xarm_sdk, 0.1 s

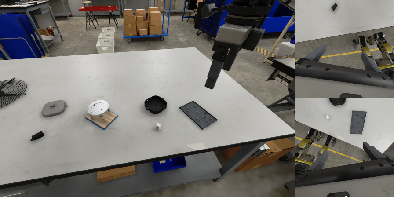R 375 -270 1042, -1 0 -100, 58 -82 0, 110. L 324 328 1006, 0 0 -100, -42 -91 0, 110. Base. Head -12 42. Camera 122 -18 1223, 73 -16 -67, -21 -98 0
right.set_servo_cartesian([374.5, -270.1, 1042.3, -180.0, 0.5, 35.1])
right.set_gripper_position(848)
left.set_servo_cartesian([324.4, 327.8, 1005.9, 179.7, 0.1, -25.0])
left.set_gripper_position(848)
base.move(0.0, 0.0, 0.0)
head.move(-12.2, 41.9)

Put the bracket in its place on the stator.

right.set_servo_cartesian([379.4, -261.9, 1042.3, -180.0, 0.5, 36.1])
left.set_servo_cartesian([316.8, 335.6, 1005.9, 179.7, 0.1, -24.0])
base.move(-12.3, 0.3, 5.8)
